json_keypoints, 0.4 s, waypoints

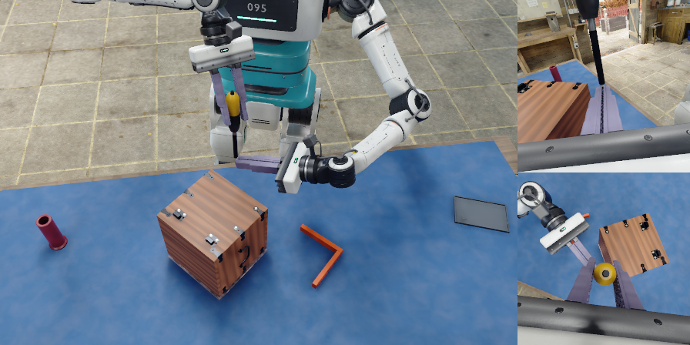R 449 5 380, 39 25 -89, 54 -84 0, 30. L 441 13 216, -17 -95 -26, -98 18 0, 1. Base. Camera 1166 181 1091, -62 -11 -78, -17 98 1
{"right": {"points": [402.1, -25.3, 486.6, 435.1, 25.7, 380.2, 462.0, -16.4, 380.1]}, "left": {"points": [461.3, 127.0, 247.4, 430.3, 14.9, 215.8, 451.4, 11.1, 215.8]}, "base": [0.0, 0.0, 0.000]}

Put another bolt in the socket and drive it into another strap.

{"right": {"points": [408.5, -33.6, 486.4, 439.8, 13.2, 380.0, 454.1, -0.8, 379.9]}, "left": {"points": [461.3, 127.0, 247.5, 430.8, 14.8, 216.2, 451.0, 11.2, 216.2]}, "base": [0.1, 0.0, 0.000]}
